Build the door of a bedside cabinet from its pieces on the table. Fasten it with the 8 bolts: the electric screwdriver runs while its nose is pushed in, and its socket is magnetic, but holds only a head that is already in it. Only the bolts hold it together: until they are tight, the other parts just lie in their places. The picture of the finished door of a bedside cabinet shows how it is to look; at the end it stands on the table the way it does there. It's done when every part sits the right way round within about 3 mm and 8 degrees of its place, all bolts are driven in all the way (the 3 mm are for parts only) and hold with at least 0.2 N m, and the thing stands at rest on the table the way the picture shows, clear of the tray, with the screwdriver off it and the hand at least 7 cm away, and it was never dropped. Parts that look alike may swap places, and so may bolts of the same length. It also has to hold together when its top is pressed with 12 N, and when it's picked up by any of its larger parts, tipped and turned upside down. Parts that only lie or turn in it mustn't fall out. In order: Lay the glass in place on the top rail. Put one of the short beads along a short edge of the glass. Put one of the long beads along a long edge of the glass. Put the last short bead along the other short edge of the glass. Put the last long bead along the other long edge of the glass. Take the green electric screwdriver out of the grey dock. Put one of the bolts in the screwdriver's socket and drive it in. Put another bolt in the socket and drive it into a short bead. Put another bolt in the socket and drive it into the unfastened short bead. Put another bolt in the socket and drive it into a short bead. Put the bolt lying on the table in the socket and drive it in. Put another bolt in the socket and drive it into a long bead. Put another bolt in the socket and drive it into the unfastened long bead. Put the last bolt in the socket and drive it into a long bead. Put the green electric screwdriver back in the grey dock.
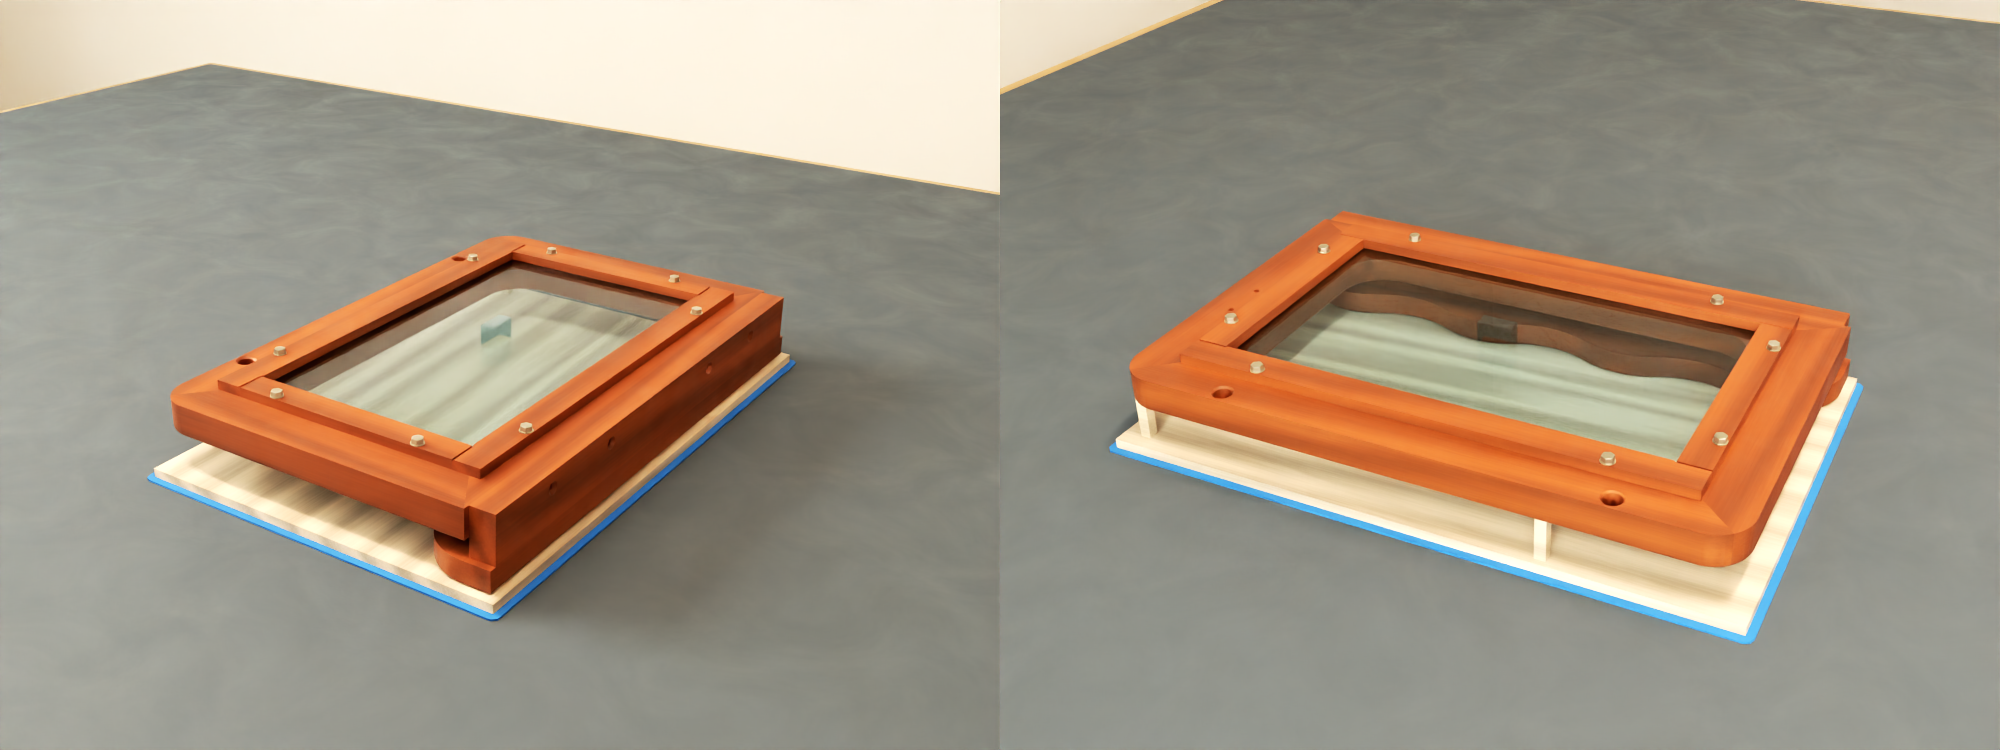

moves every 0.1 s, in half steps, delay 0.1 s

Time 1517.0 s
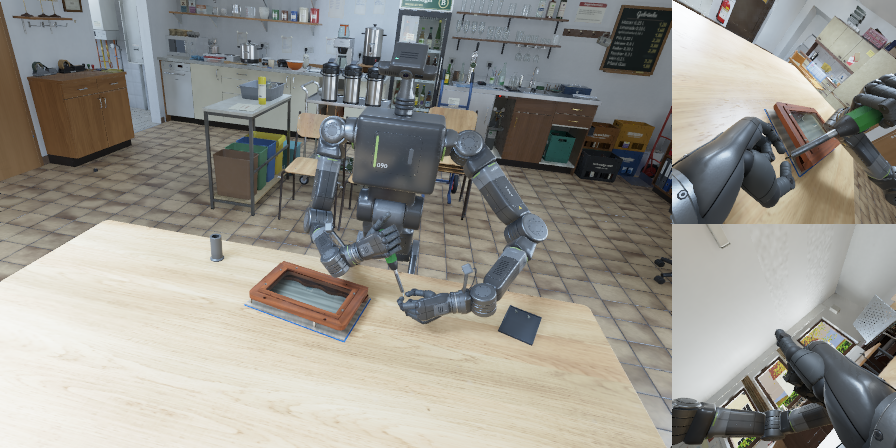C527 R556627505583466545524448418000t565595579i522539568m505535564r489532563l473534568e495664578 L560674486434528570569487571004t517467606i518439608m506456573r490458564l479462558e657635525

Lr500501501
Ll500499501
R496490504 L502496498r500501501
R489480507498500502500 L507494492e503490492
R477474512499500510500e460496505 L511492487
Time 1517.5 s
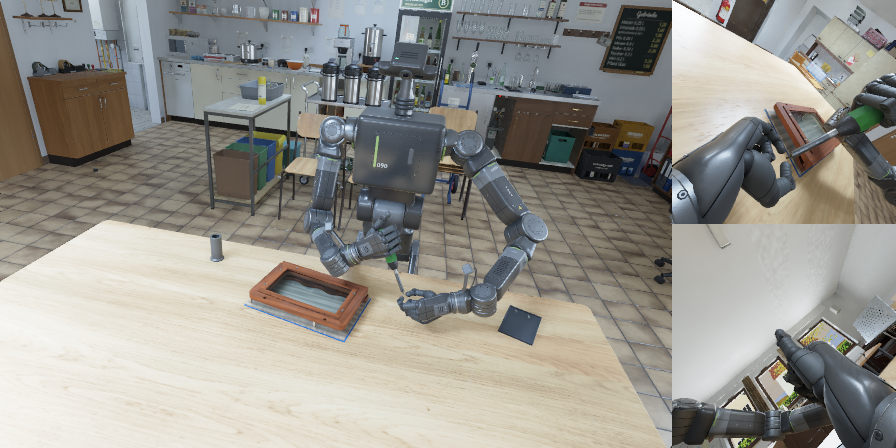C527 R555626505583467545524448418000t565595579i522539568m505535564r489532563l473534568e494664578 L560674486434528570569487571005t517467606i518438608m506456574r490459566l478461559e657635525

R461476517505500520500 L513492489
R450484521508502531500 L509494493
R446492522512502533500
R448496525516502533500
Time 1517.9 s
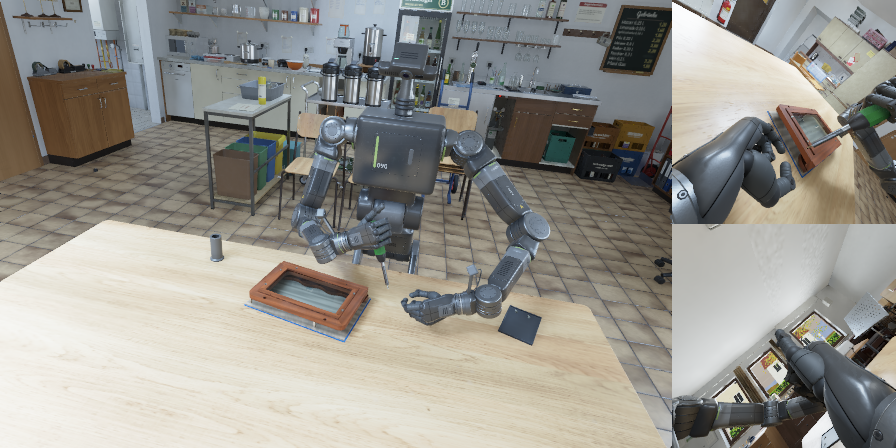C527 R547624509588479543531457415000t565595579i522539568m505535564r489532563l473535568e479661582 L562673484434528570569487571005t517467606i518438608m506456574r490460566l478461559e657633524

R448498523520502531500
R450502521522500530500
R453512519522500526500
R463520515517500519500
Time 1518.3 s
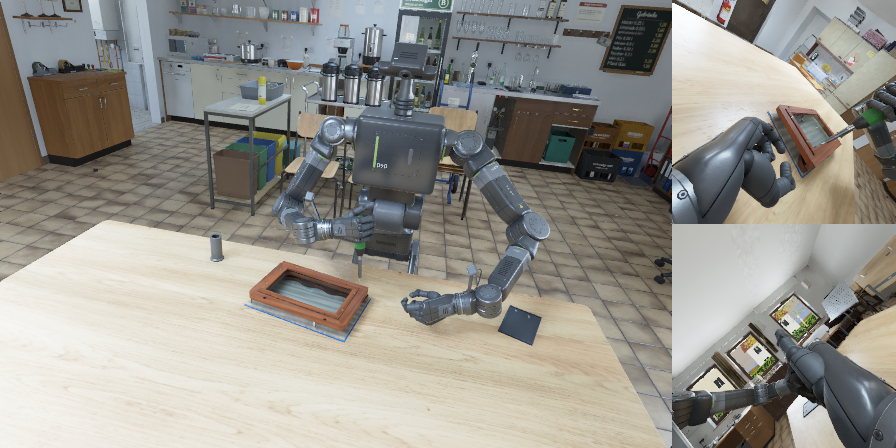C527 R538625512591490540537477410000t565595579i522539568m505535564r489532563l473535568e463654587 L562673484434528570569487571005t517467606i518438608m506456574r490460566l478461559e657633524

R477526510509500513500l500501496e469480518
R492524505504498506500
R498520504
R500514502
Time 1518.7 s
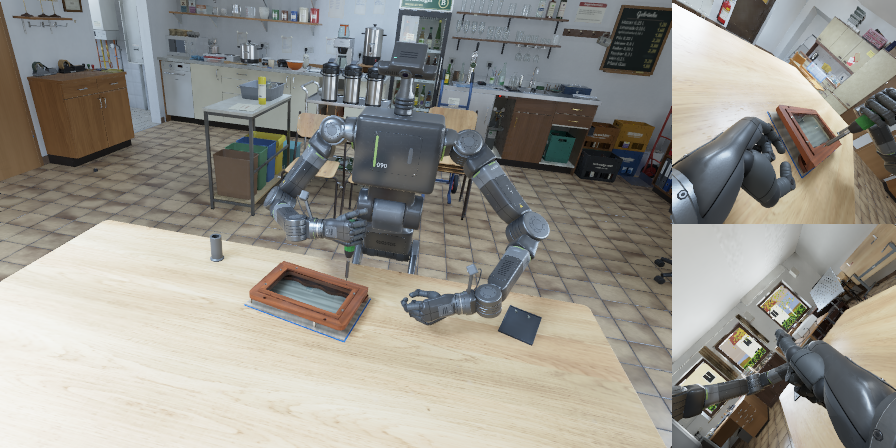C527 R535630514591493540539483409000t565595579i522539568m505535564r489532563l473534568e459652590 L562673484434528570569487571005t517467606i518438608m506456574r490460566l478461559e657633524

R500508502
R500504502
R500500502
hold
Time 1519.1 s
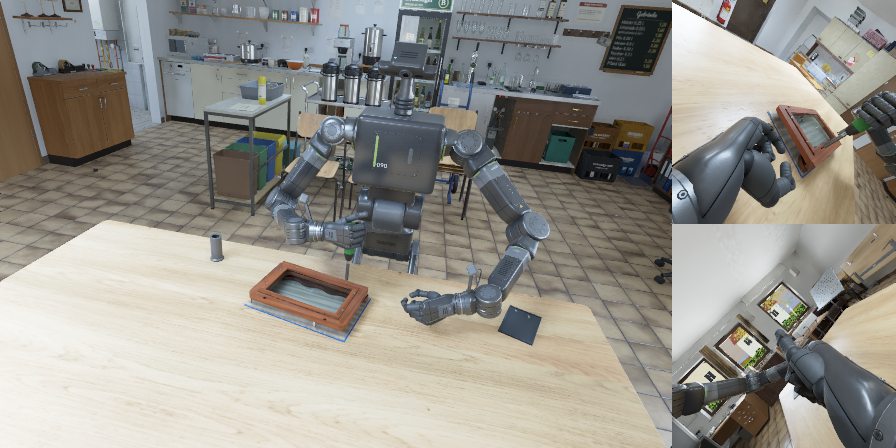C527 R535632514591493540539483409000t565595579i522539568m505535564r489532563l473534568e460653590 L562673484434528570569487571005t517467606i518438608m506456574r490460566l478461559e657633524

hold
hold
hold
hold
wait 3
